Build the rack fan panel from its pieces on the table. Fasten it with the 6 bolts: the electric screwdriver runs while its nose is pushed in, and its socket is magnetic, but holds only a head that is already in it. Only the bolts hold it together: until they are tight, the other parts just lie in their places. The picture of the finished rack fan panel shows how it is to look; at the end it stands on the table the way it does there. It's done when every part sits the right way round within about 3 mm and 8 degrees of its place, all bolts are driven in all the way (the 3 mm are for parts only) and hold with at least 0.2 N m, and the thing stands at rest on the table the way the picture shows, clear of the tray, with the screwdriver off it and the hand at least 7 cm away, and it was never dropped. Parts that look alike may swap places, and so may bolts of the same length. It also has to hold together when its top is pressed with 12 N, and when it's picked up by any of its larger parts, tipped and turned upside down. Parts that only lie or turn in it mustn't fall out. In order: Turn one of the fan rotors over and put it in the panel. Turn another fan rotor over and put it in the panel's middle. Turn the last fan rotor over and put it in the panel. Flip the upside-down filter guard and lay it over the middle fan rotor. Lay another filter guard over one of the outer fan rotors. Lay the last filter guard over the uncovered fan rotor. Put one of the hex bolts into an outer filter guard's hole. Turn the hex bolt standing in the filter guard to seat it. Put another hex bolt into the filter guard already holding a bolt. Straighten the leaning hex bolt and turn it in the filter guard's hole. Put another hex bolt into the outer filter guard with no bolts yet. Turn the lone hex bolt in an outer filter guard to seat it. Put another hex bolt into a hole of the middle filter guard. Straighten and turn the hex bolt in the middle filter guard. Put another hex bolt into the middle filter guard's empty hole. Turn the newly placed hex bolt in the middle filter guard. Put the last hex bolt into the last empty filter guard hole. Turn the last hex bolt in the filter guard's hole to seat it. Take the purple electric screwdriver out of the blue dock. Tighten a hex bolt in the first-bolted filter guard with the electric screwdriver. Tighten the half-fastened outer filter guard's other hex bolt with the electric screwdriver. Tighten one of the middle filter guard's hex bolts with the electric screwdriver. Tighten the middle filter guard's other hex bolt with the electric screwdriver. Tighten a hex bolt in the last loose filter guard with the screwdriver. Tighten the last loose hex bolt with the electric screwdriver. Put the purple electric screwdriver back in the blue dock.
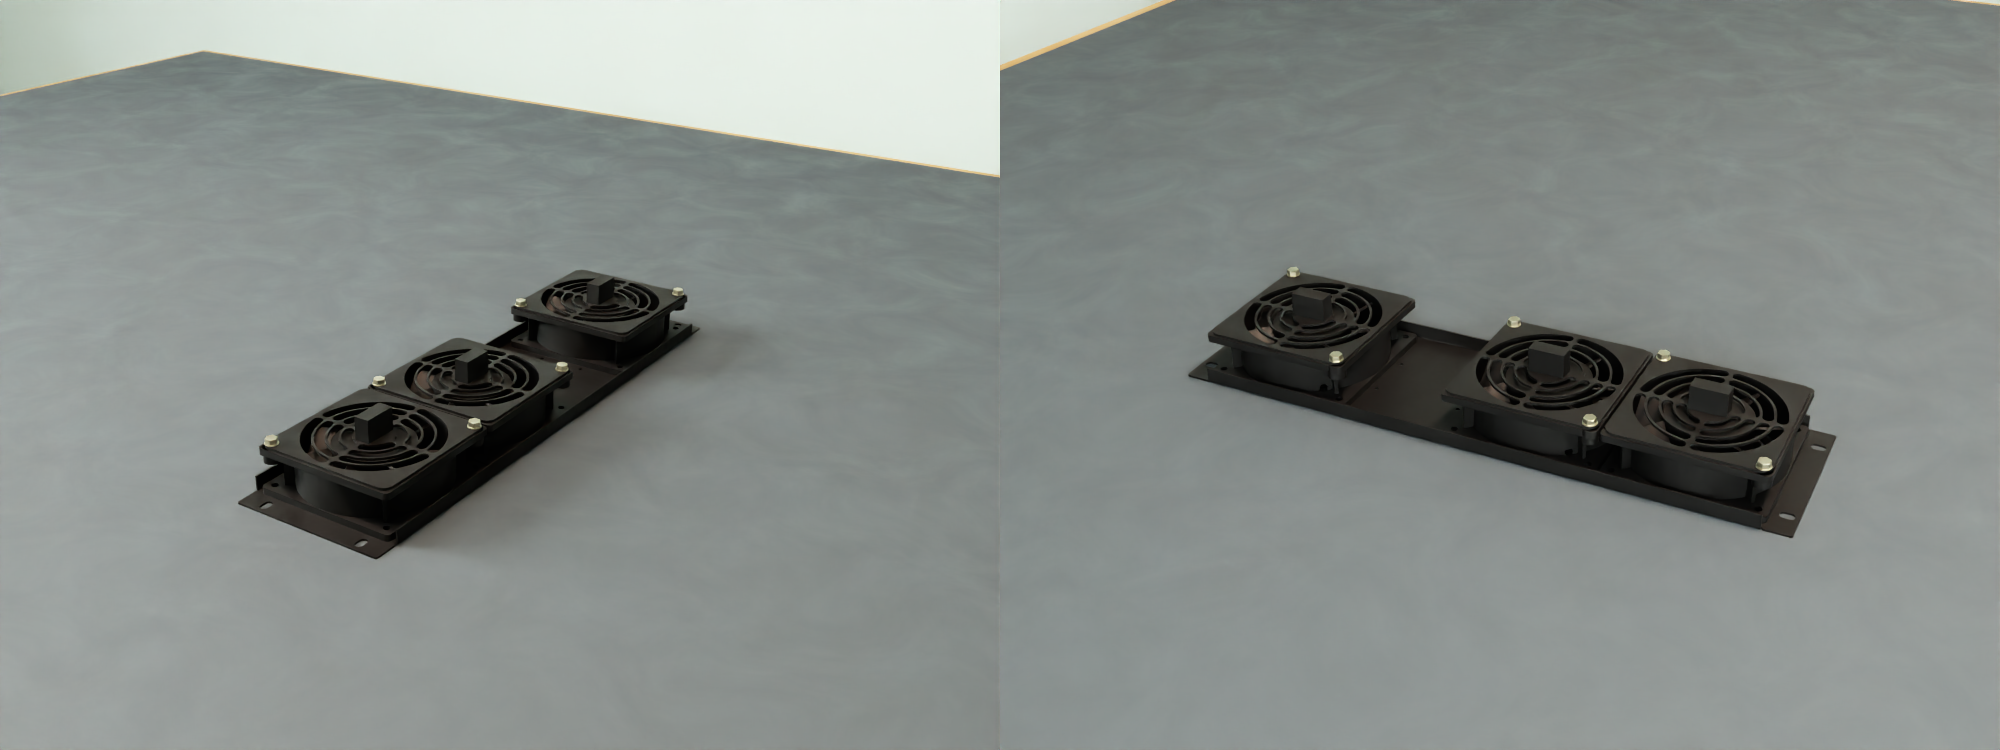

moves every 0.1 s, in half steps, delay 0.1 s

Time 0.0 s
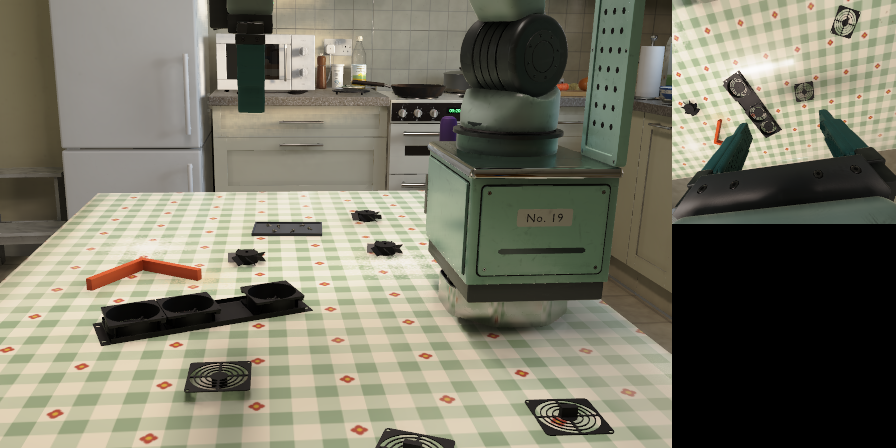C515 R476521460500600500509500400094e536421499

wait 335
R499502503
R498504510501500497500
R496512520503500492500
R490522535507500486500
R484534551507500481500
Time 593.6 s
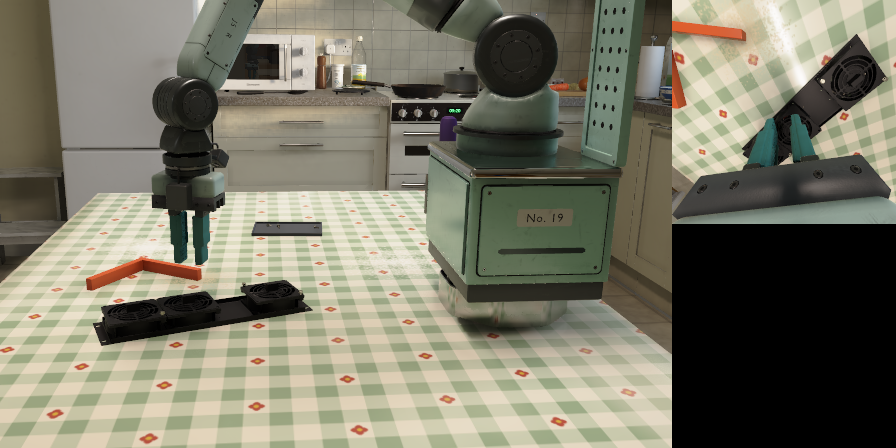C515 R448582505500600500599500487021e490457529

R535492599500434500500
R536498598499432498500
R537506600499434498500
R538512597500436500500
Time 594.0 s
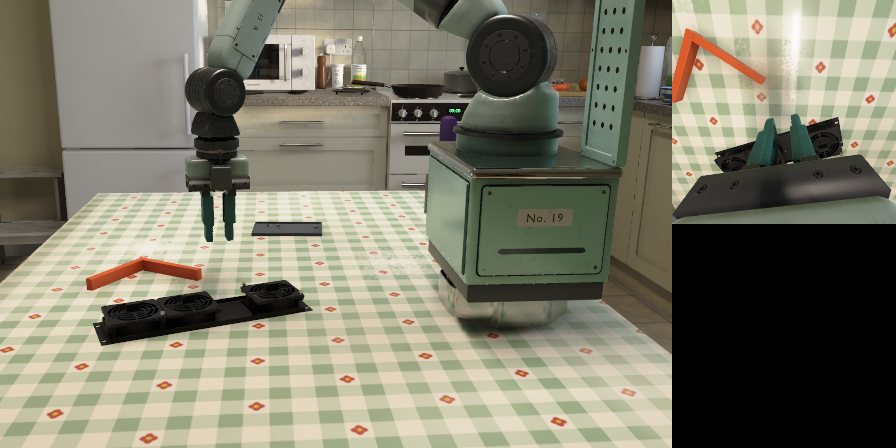C515 R456580526500600500593500536021e497454548

R537516595500438500500
R539518594500442500500
R541518598502446499500
R538518597500450500500
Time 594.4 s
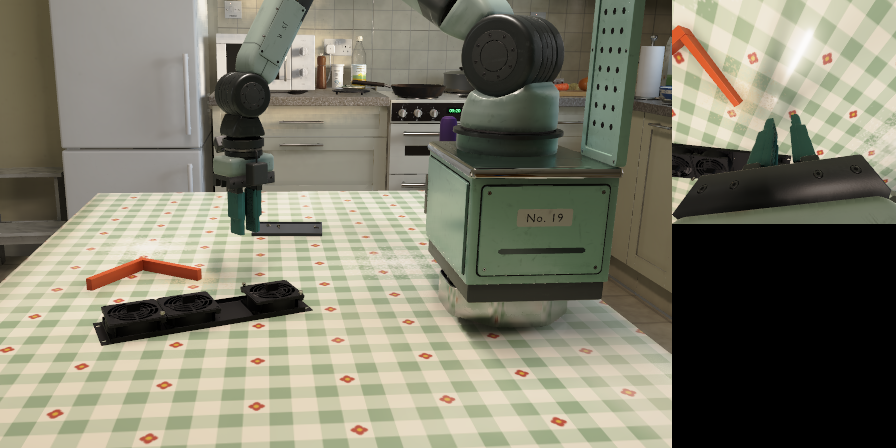C515 R465583549500600499565500576021e508457569

R537518600500450500500
R535518600501454502500
R534518597501458502500
R534518601500460500500
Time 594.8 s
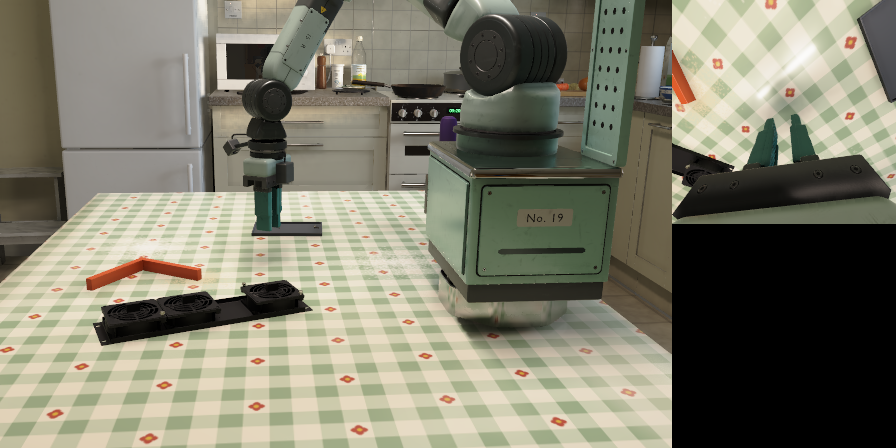C515 R472587568500600500538500592021e517461580

R535518603502460499500
R534516601502464499500
R535516600500466500500
R533514599500468500500
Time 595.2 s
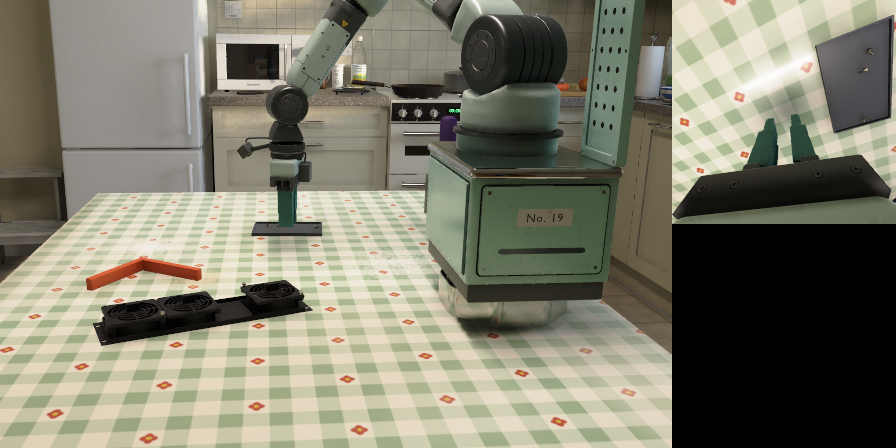C515 R479590589500600500510500599021e530468592

R532512598500470500500
R527510587500474500500
R523510573500478500500
R515506551501484502500
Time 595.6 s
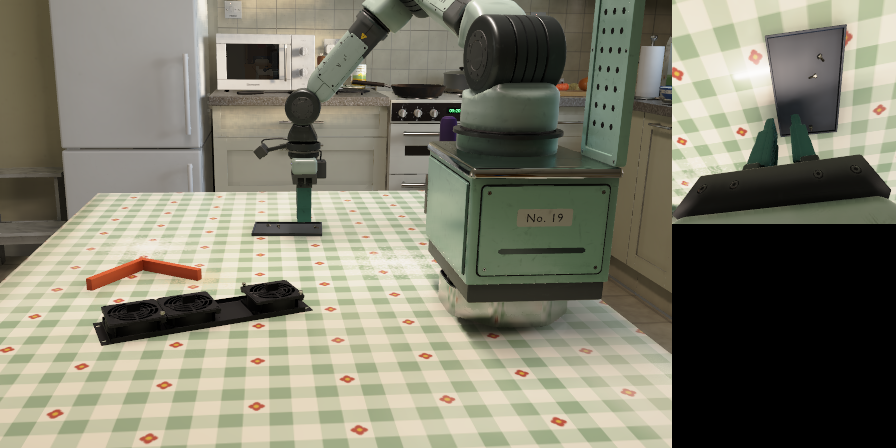C515 R487593612501600499486501599021e543477602

R508504532501492502500
R505502515502496499500
R503500505
hold
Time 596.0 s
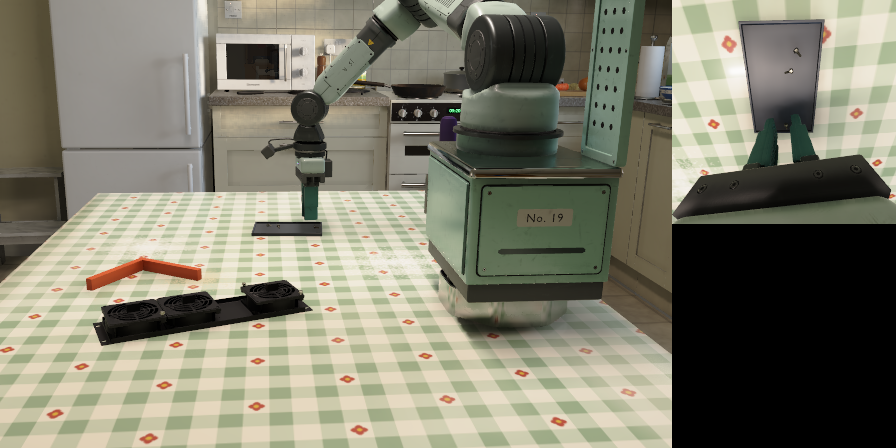C515 R488594618500600500481500598021e545479603

hold
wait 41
R500502500500500500490
R500506500
R498512501500502500500
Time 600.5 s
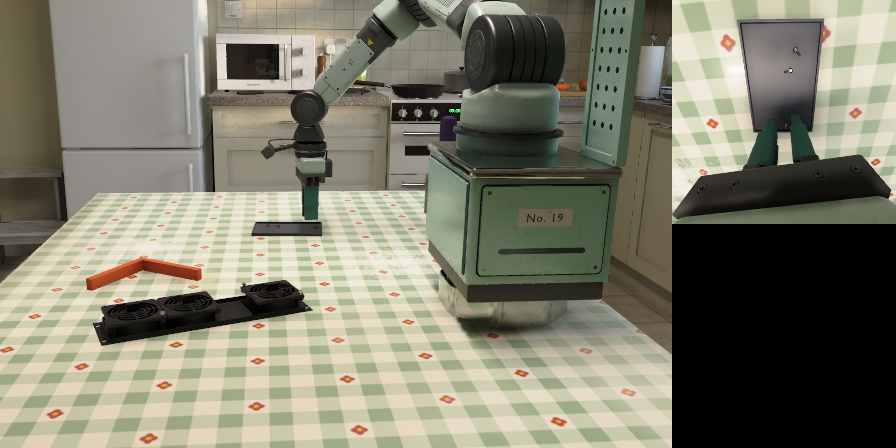C515 R488595618500600500480500598011e545479603

R498520501500504500500
R498522501500504500500
R500522500500504500500
R500516500
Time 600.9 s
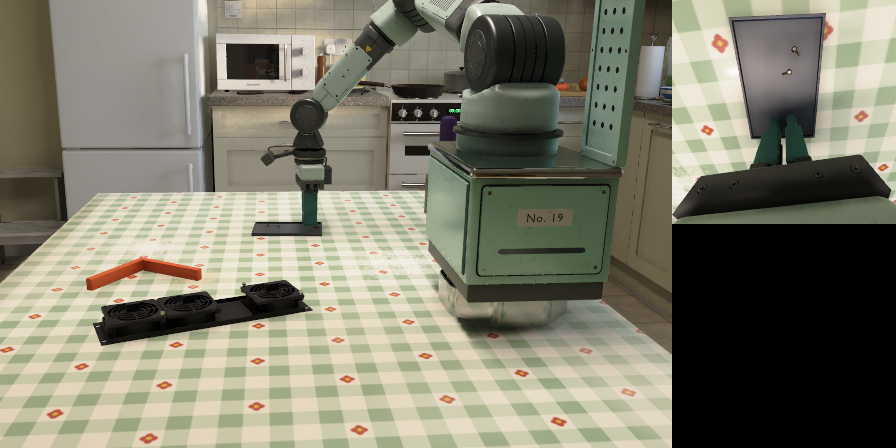C515 R488599618500600500483500599011e544482603

R500512500
R500506500500500500488
hold
hold
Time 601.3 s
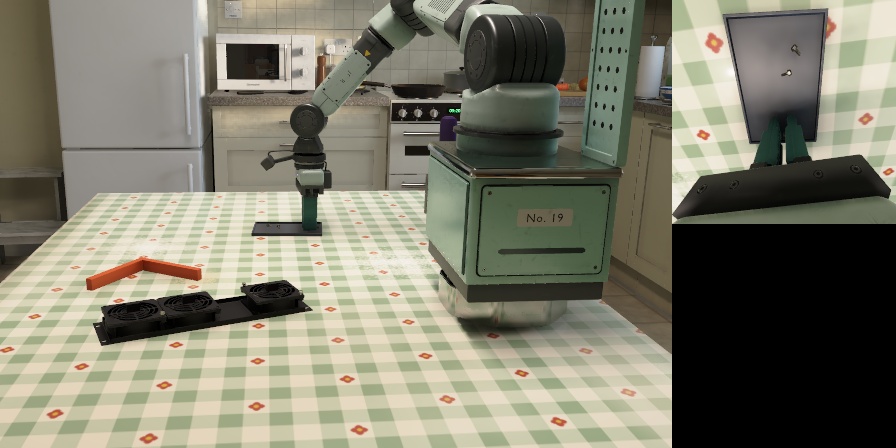C515 R488600618500600500483500599006e543483603

hold
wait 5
Re495496498
hold
hold
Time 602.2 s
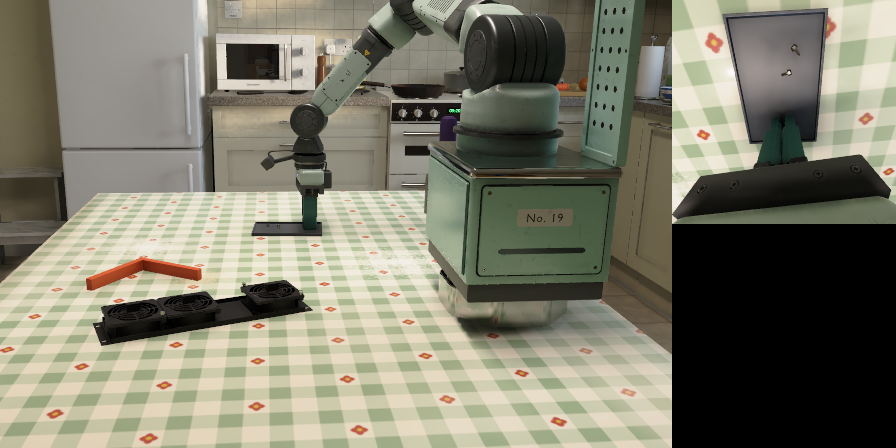C515 R488600618500600500484500599006e542483603

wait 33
R499500498
R499494498500498500500
R495486494501488502500
R490478483503476505500
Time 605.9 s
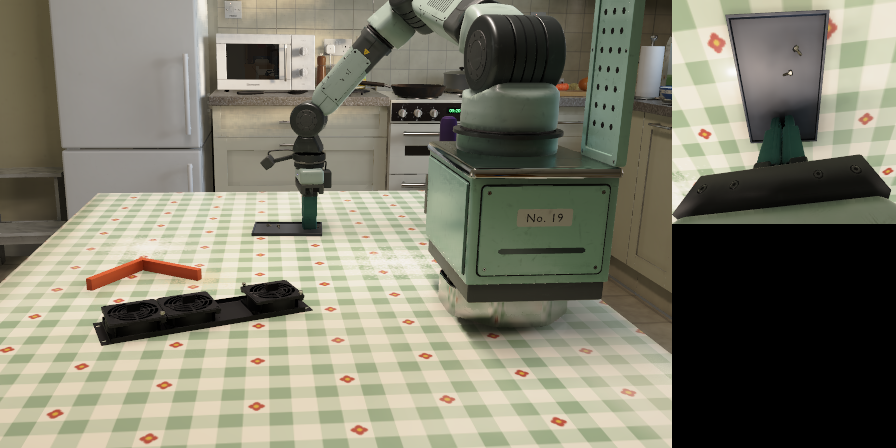C515 R488599618500600500482500598006e542482603

R483470468506458508500
R477462455508440512500
R471460447510426513500
R467460438515418513500
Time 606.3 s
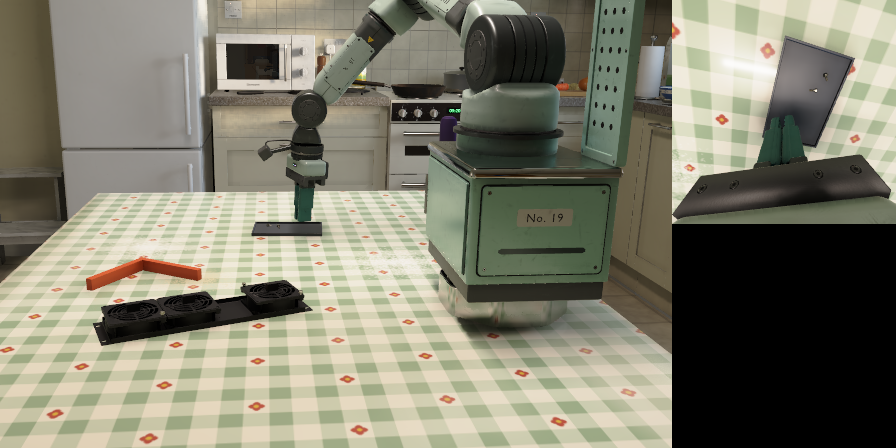C515 R483592609491600504443491581006e544474600

R467462434517414512500
R470464430519412513500
R470466430523412511500e486460475
R472470434525416511500
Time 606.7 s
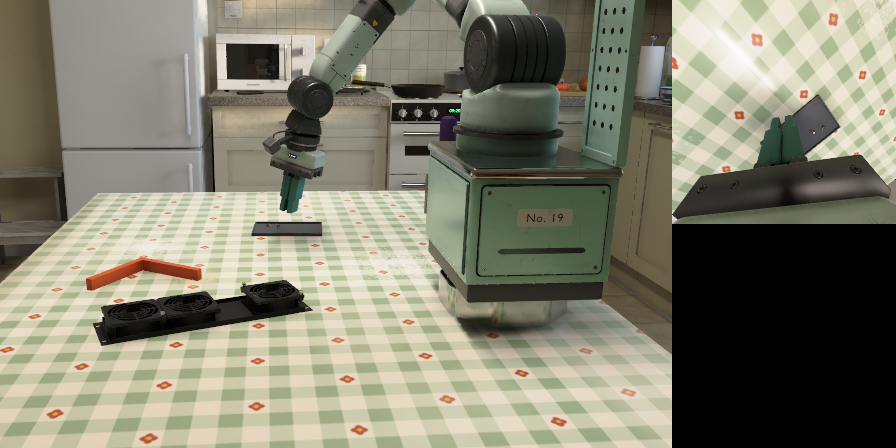C515 R476584594478597509407476529006e541464595

R473472433528418509500e485472478
R475474432532418507500
R474476430535418508500e483488486
R472476429538418507500e482494489
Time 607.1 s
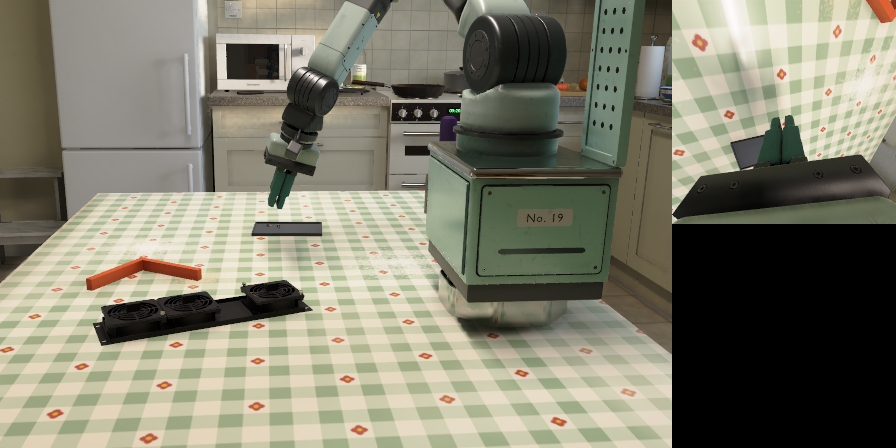C515 R472579582467593513408471472006e538460592

R476480429540420506500
R476482429545420506500
R479486430548422504500e452496474
R481488430550426503500
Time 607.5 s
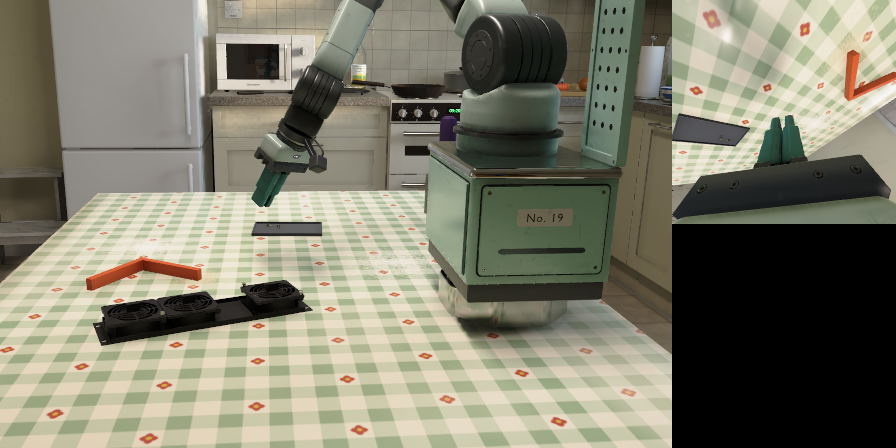C515 R466574565452586518449490414006e529458587

R482490429551428501500
R482490429554428502500e428496445
R483492431557430500500
R486496427561430498500e416506429
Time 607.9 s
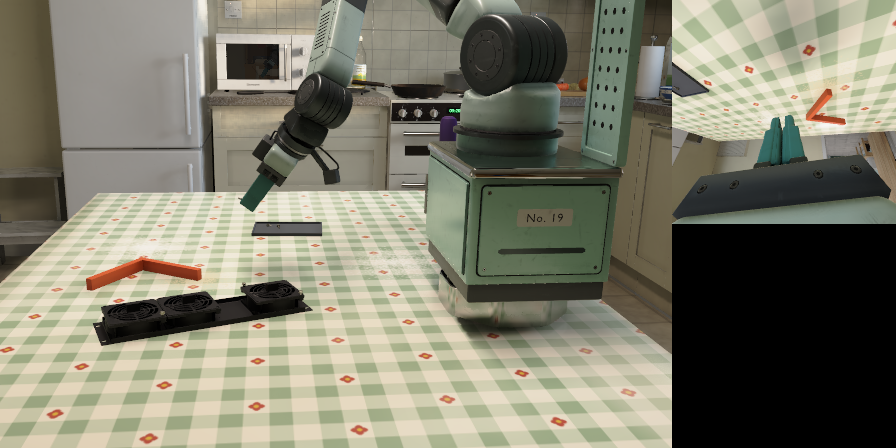C515 R462572552442578521493522403006e519457579

R486498427563434497500
R489502428565436498500
R489504428567438498500e416524395
R491506427569440497500
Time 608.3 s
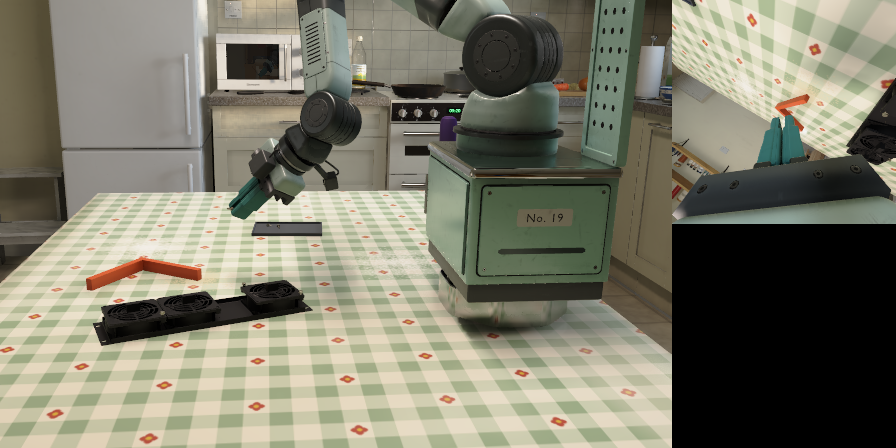C515 R460572536431568525537562431006e501458561

R493508428571446496500e430534378
R493510428573446495500
R494512430574450494500e451540366
R494514430574452494500
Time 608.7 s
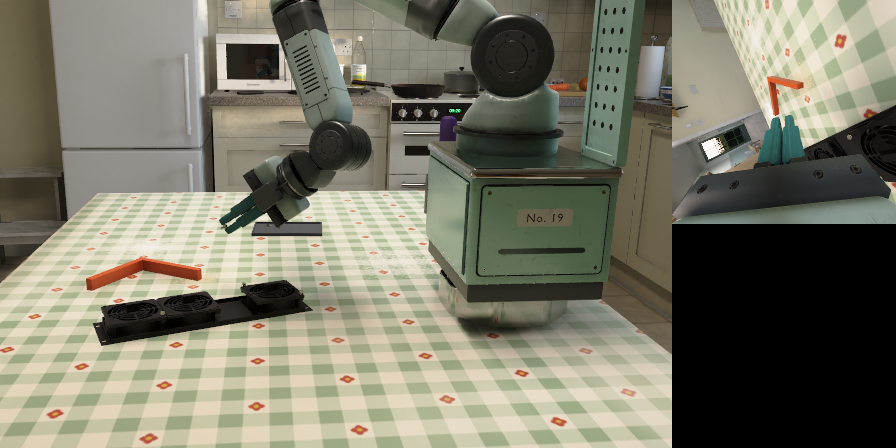C515 R458574521422557527557582490006e486465536

R497516431576456493500e475548361
R499518430581458493500
R500522429583460493500e500552361
R500524429583462493500
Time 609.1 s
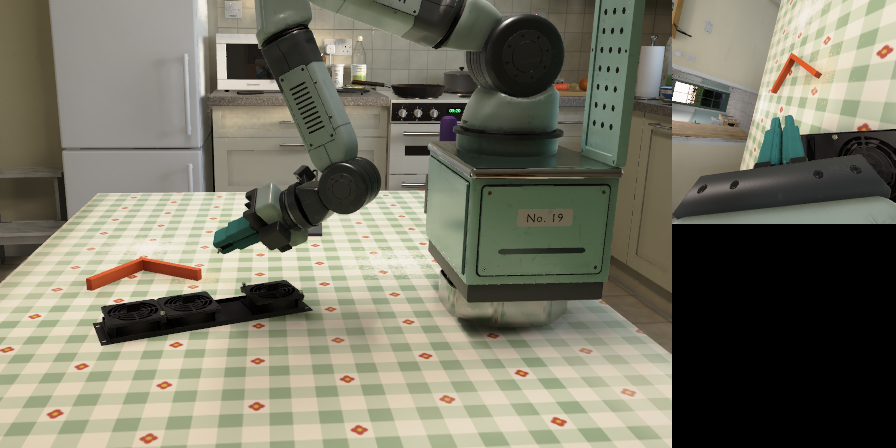C515 R457577506415544530553566553006e481474506

R502526433580466492500
R504530437577470491500e550546351
R502528448565478492500e561542361
R502526457550482494500e554540393
